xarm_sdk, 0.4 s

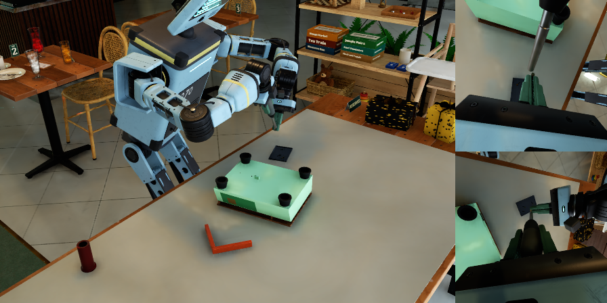R 443 -6 288, 0 50 -87, 0 87 50, 32. L 439 88 150, -1 -52 -86, -100 1 0, 2. Base. Camera 1046 -1544 1060, -39 77 -51, 90 44 -4
right.set_servo_cartesian([443.3, -5.9, 287.9, 150.0, 0.3, -179.9])
right.set_gripper_position(247)
left.set_servo_cartesian([438.9, 87.7, 150.4, 179.8, -31.2, -90.2])
left.set_gripper_position(14)
base.move(0.0, 0.0, 0.0)

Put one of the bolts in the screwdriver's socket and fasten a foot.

right.set_servo_cartesian([438.2, -3.0, 283.5, 149.9, 0.3, -180.0])
right.set_gripper_position(0)
left.set_servo_cartesian([438.8, 87.8, 150.4, 179.8, -31.2, -90.2])
left.set_gripper_position(0)
base.move(-0.2, 0.0, 0.0)
